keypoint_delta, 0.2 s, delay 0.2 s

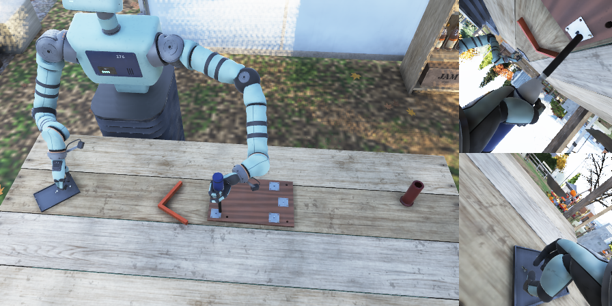R -621 1126 772, 0 100 0, -5 0 -100, 5, tips 15 27 91, 15 52 92, 5 36 63. L -52 979 602, -33 6 -94, 94 -11 -33, 0, tips 31 -55 85, 17 -30 60, 4 -28 60. Base. Camera 1905, 0 77 64, 100 0 0

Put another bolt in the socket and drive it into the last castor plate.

R500500500t500500500i500499500m500500500 L472450511487503503487502505t498492495i501493484m500491487
